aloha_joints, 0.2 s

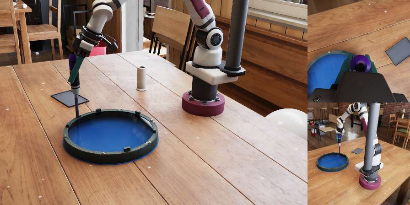R joints 3 27 98 -27 36 25, 506 -62 185, 40 -18 -90, -40 -92 0, 30. Camera 787 1018 585, -44 -80 -41, -88 47 3
[0.048, 0.478, 1.715, -0.469, 0.632, 0.438, 0.37]

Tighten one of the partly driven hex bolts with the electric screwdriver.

[0.050, 0.446, 1.692, -0.459, 0.694, 0.387, 0.00]
